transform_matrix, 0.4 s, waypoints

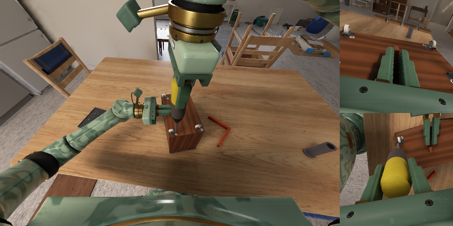R 336 -19 380, -1 9 -100, 99 13 0, 37. L 440 -16 194, 4 -100 -2, -100 -4 0, 10. Base. Head 0 54. Camera 156 0 563, 59 0 -81, 0 -100 0
right matrix: -0.133 0.991 -0.015 0.336 0.987 0.133 0.088 -0.019 0.089 -0.003 -0.996 0.380; gripper: 0.037
left matrix: 0.001 -0.999 0.044 0.440 -0.024 -0.044 -0.999 -0.016 1.000 0.000 -0.024 0.194; gripper: 0.010
base: 0.000 0.000 0.000
head: 0.000 0.941

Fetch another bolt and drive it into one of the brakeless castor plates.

right matrix: -0.133 0.991 -0.013 0.336 0.987 0.134 0.090 -0.019 0.091 -0.001 -0.996 0.375; gripper: 0.000
left matrix: 0.002 -0.999 0.044 0.440 -0.024 -0.044 -0.999 -0.016 1.000 0.001 -0.024 0.193
head: 0.000 0.939
